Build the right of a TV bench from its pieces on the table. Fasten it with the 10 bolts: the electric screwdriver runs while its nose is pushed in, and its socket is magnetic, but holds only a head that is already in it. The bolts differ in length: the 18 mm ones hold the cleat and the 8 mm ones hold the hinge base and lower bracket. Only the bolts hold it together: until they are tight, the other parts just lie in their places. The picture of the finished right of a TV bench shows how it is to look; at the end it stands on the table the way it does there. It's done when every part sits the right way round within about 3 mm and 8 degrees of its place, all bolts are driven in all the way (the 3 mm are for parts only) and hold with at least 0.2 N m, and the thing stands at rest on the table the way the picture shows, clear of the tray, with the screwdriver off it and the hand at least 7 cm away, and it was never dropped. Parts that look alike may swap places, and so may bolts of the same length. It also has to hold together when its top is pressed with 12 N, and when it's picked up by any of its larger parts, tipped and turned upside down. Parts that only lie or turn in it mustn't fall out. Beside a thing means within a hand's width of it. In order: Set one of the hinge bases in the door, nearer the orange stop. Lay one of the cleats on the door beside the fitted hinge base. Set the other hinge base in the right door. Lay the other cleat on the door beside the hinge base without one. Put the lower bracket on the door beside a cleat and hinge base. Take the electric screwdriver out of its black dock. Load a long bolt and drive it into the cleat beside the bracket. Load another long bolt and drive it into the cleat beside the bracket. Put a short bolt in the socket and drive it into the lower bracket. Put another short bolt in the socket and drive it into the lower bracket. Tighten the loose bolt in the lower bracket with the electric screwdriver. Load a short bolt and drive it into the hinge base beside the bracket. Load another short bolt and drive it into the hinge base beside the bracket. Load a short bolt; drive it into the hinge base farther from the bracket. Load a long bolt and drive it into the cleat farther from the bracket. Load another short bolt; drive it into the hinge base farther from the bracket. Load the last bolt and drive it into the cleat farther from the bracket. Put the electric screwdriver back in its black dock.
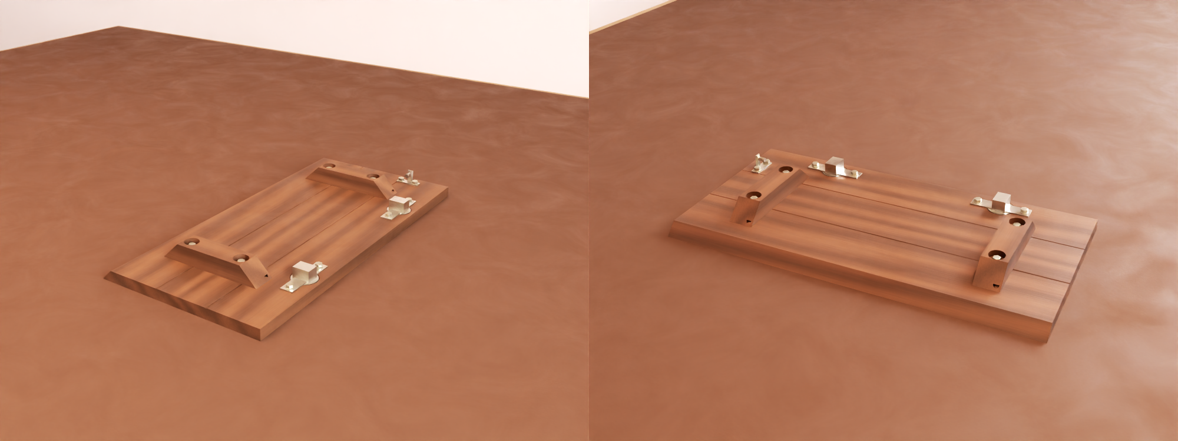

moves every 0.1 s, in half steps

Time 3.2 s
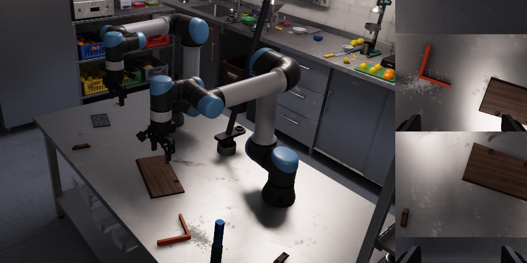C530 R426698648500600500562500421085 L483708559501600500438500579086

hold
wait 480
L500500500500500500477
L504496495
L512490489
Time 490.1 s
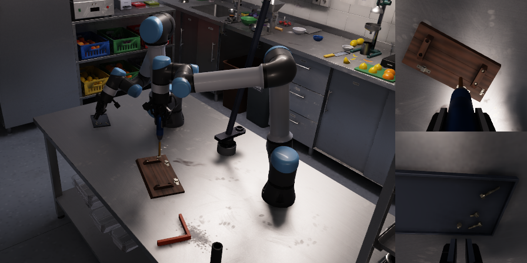C530 R375775751455587479541499409010 L475720643499600499425500566033

R499516502
R500506500502500501500
hold
R500500500
hold
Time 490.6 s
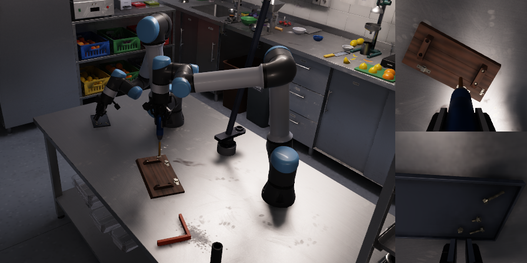C530 R375776751454587480541500409010 L475720643499600499425500566033

hold
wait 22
R499500502500502500500
hold
hold
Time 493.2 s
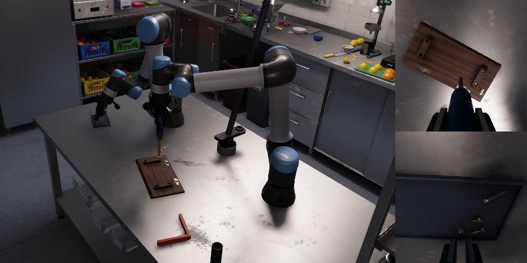C530 R375776751454587480540500408010 L475720643499600499425500566033

R500502500
R500504500
R500506500
R500506500
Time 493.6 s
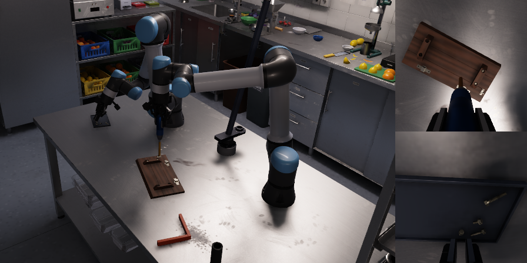C530 R375777751454587480540500408010 L475720643499600499425500566033

R500506500
R500506500
R500506500
R500504500
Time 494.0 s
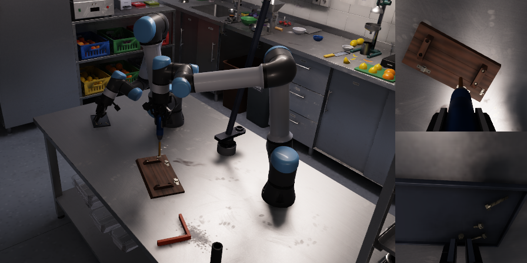C530 R375778751454587480540500408010 L475720643499600499425500566033

R500504500
R500504500
R500504500
hold
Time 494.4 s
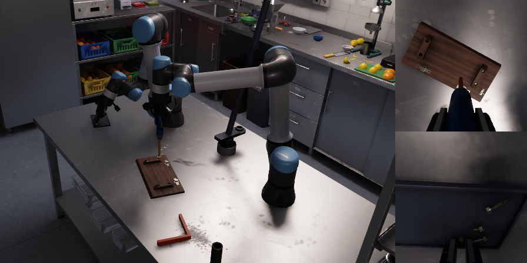C530 R375779751454587480540500408010 L475720643499600499425500566033

R500502500
R500504500
hold
R500502500
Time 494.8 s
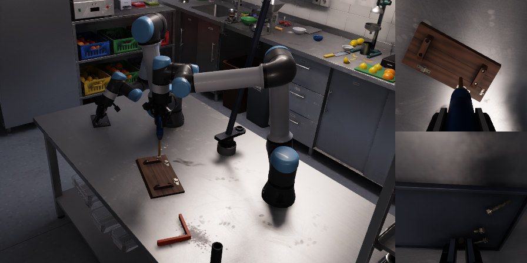C530 R375780751454587480540500408010 L475720643499600499425500566033

R500500500
hold
hold
hold
hold
hold
hold
R500500500500500500490
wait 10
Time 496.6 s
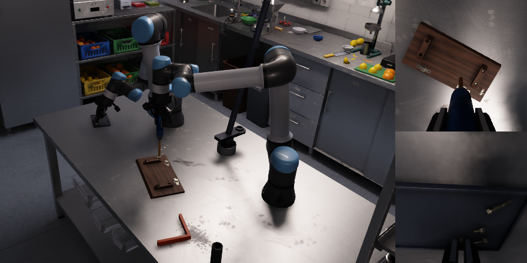C530 R375780751454587480540500408006 L475720643499600499425500566033

R502500504
R503498508
R505498510
R505498512
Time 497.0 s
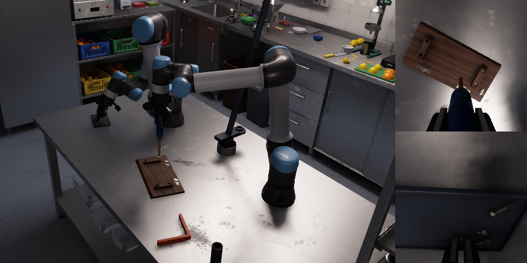C530 R376779753454587480540500408006 L475720643499600499425500566033

R505500510
R503502503500500500514
R500502500500500500504
hold
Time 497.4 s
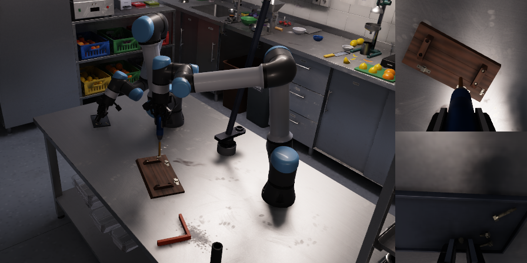C530 R376779754454587480540500408009 L475720643499600499425500566033

hold
R500496500
R500490500
R500486500501500498500
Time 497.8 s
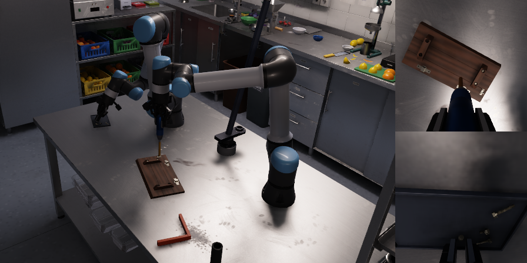C530 R376778754454587480540500408010 L475720643499600499425500566033

R497488500501502493500
R497494500502506486500
R496498499506508481500
R496500499505508478500
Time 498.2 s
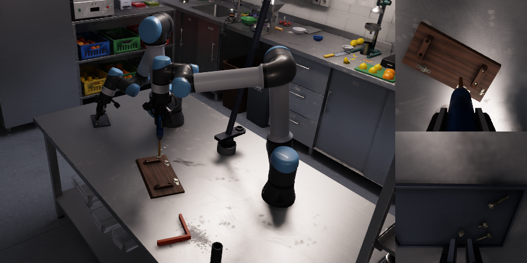C530 R376777754461591483536498407010 L475720643499600499425500566033

R496500499507508477500
R496500499507508477500
R496500499507508477500
R497500500507508477500
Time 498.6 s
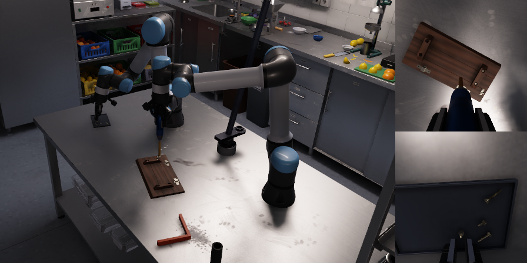C530 R375777754477597490530497405010 L475720643499600499425500566033

R496500499510510477500
R496502499510510477500
R496502499507508480500
R496500499506508484503
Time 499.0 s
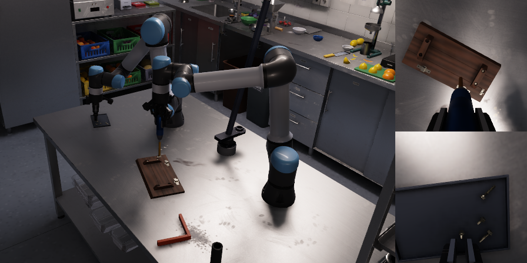C530 R374778753494600497522499403010 L475720643499600499425500566033

R497500500506506487503
R499500502503502490503
R497500500501500496496
hold
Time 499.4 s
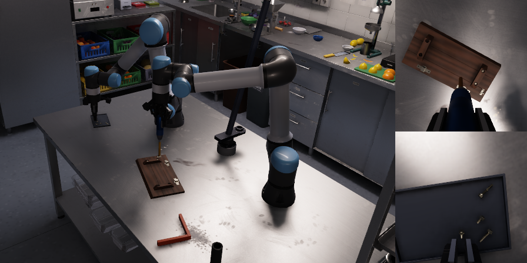C530 R373778753500600500520500402007 L475720643499600499425500566033

hold
hold
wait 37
R501500498500498500500
R501500498500494500500
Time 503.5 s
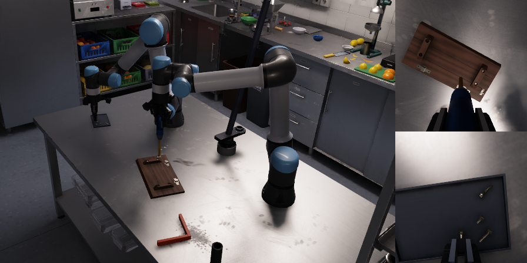C530 R373778753500600500522500402008 L475720643499600499425500566033

hold
hold
R500502500
R500506500
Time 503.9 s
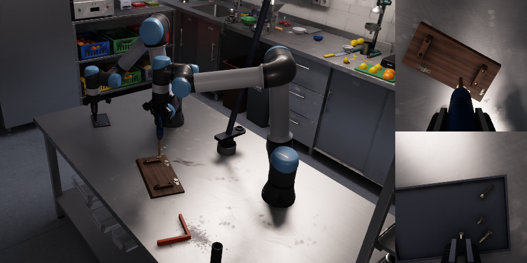C530 R373778753500600500523500403008 L475720643499600499425500566033

R500506500
R500506500
R500506500
R501506498
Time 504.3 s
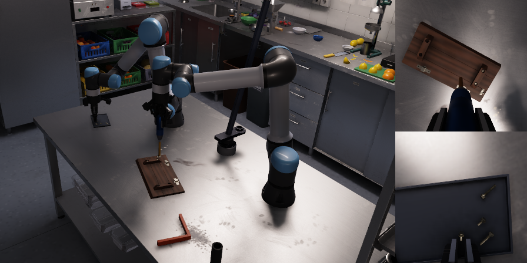C530 R373779753500600500523500403008 L475720643499600499425500566033

R500504500
R500504500
hold
R500502500
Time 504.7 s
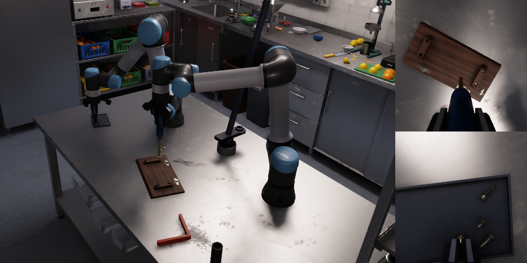C530 R373780753500600500523500403008 L475720643499600499425500566033

R500502500
R500504500
hold
R500500500
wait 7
R500500500500500500495
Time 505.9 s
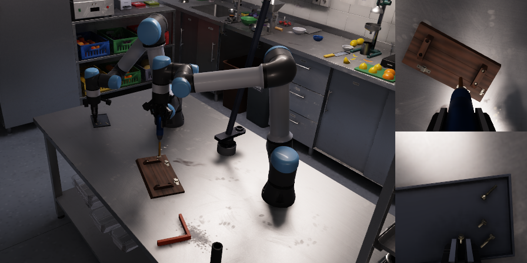C530 R373780753500600500523500403008 L475720643499600499425500566033

hold
R500500500500500500493
hold
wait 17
R500498500 L500498500500498500500
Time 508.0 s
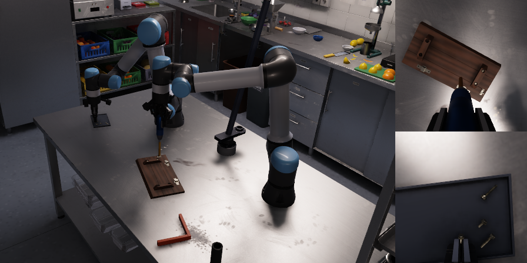C530 R373780753500600500523500403002 L475720643499600499425500566033

R500486500 L500498500500490500500
R504472495 L500498500500480500500
R520470477502500491500 L501498498500476500500
R537478453506498484500 L501498498500476500500
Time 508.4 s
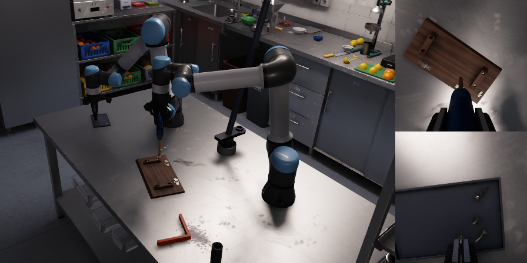C530 R375776751502600500523500403002 L475720642499600499417500556033

R554486433508498478500 L500496500502484501500
R563492423506498474500
R567496418506498471500 L500498500500500500500
R569496417506498471500
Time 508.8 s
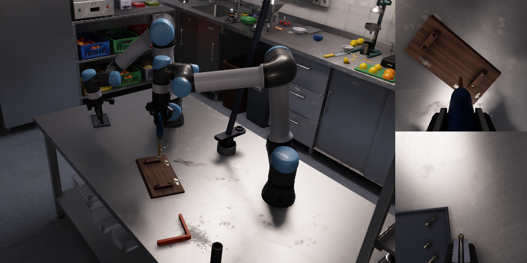C530 R388774735519598507525502403002 L475719643499600499414499551033

R569496417506498471500
R567496415506498471500
R567498418506500471500
R567498418506500471500
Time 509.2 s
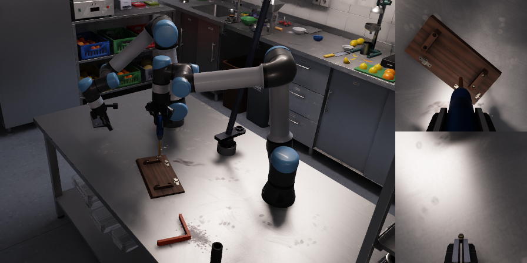C530 R401773719536593512526503404002 L475719643499600499414500551033

R567496415506500471500
R568498414506498471500
R570498415506498471500
R570496415508500470500
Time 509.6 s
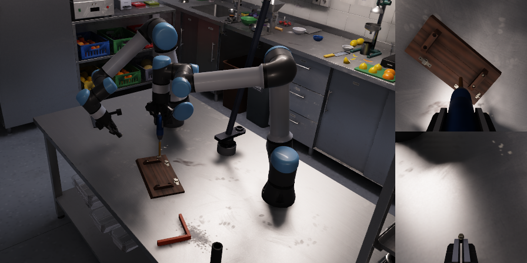C530 R419772699555581519529503404002 L475719643499600499414500551033

R567494415506500471500
R567496418505500470500
R567496418505500470500
R567498418508502470500
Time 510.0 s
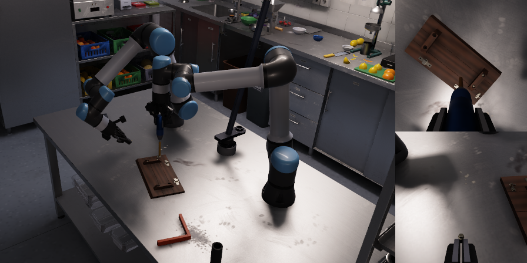C530 R432771684569569524530503405002 L475719643499600499414500551033

R567498418506502471500
R566498417505502470500
R564498416505500470500
R567500415508500470500
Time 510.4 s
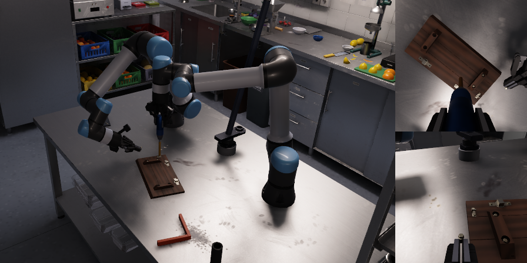C530 R448770664582550528532501405002 L475719642499600499414500551033

R567498415506502471500
R566498417506502471500
R565498421506502471500
R562498434505502475500
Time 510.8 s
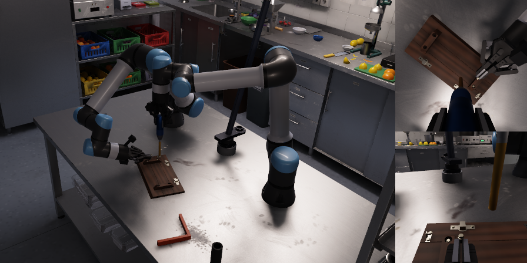C530 R463769646590531531532500405002 L475719643499600499414500551033

R554496465503502484500
R545496491
R523500501
hold
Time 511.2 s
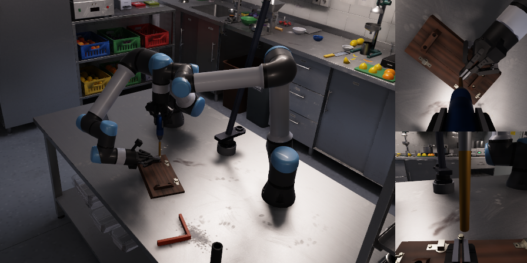C530 R472768642592524531532500405002 L475720642499600499414500551033

hold
hold
hold
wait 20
L502498501503500500500
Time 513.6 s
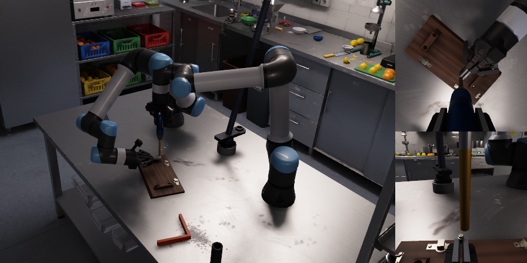C530 R472769642592524531532499405002 L475720642499600499414500551033

L502498501506500500500
hold
hold
L500502500
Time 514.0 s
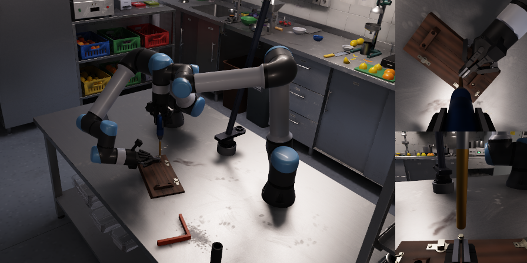C530 R472769642592524530531499405002 L475719643499600501414498551033

L500504500
L500504500
R500498500 L500504500
L502504501
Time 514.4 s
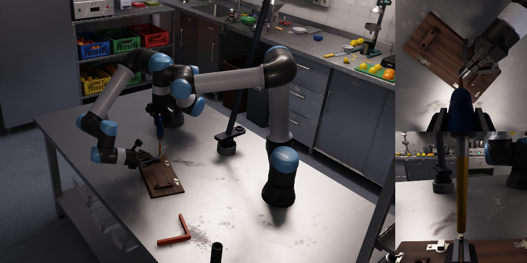C530 R472768642592524530532499405002 L475721643499600501414499551033

L502504501
L500504500
L498504499
L500502500
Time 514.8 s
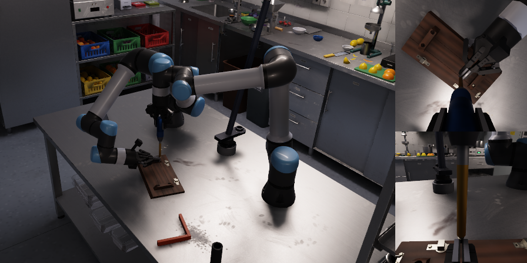C530 R472768642592524530532499405002 L475722643499600501414499551033

L500502500
L500502500
L500502500500498500500
L500500500500492500500
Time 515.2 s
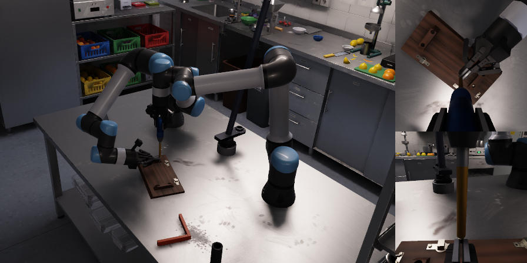C530 R472768642592524530532499405002 L475723643499600501413498550033

L500500500500484500500
L500500500500480500500
L502498501500482500500
L500500500500490500500
